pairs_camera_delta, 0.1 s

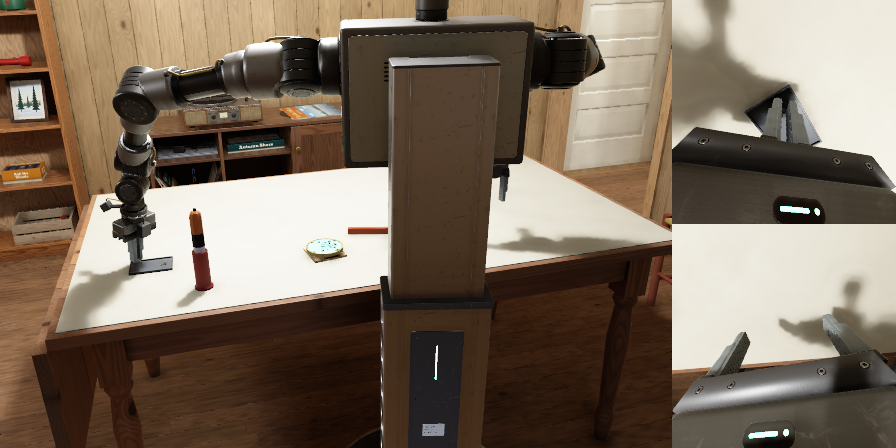R 423 -69 1735, 3 92 39, 93 -16 32, 103. L -546 88 1674, -11 88 46, 51 -35 79, 8. Base. Camera 1509, -3 -92 -39

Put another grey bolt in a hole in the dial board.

R: position x=+0 y=+0 z=+0 | L: position x=+16 y=-28 z=-7 rotation rx=-0.6 ry=+5.6 rz=-0.3 grip=-3 | base forward=+0 left=+0 turn_left=+0.0
